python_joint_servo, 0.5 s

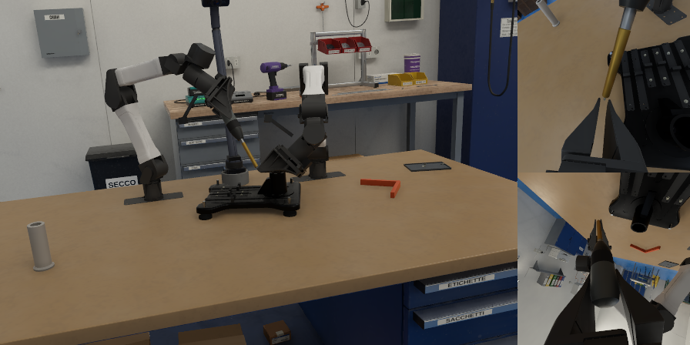R joints 52 -23 103 44 90 -35, 286 -56 1045, 52 65 -56, -84 26 -48, 37. L joints 21 24 89 51 44 79, 388 10 907, -9 -74 -67, -80 45 -39, 12. Camera 1686 -300 1251, -94 22 -26, 24 97 -6
right.servo_j([0.902, -0.396, 1.792, 0.764, 1.575, -0.614])
right.gripper.move(0.037)
left.servo_j([0.367, 0.420, 1.562, 0.892, 0.762, 1.382])
left.gripper.move(0.012)

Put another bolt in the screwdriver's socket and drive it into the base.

right.gripper.move(0.027)
left.servo_j([0.358, 0.430, 1.548, 0.903, 0.762, 1.367])
